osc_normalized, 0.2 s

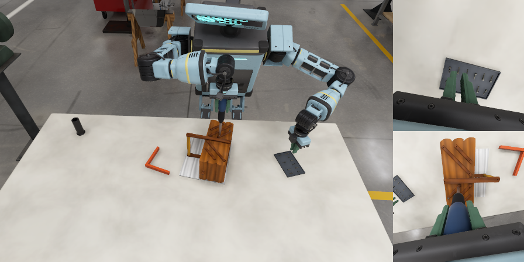R 429 -32 1088, 0 0 -100, 1 -100 0, 34. L 412 347 821, 0 0 -100, 94 34 0, 11. Base. Camera 1283 -98 1823, -70 -4 -71, -5 100 0

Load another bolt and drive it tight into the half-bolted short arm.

[-0.007, 0.005, 0.006, 0.000, 0.000, 0.000, 0.99, 0.000, 0.000, 0.000, 0.000, 0.000, 0.000, 0.80, 0.000, 0.000, 0.000]
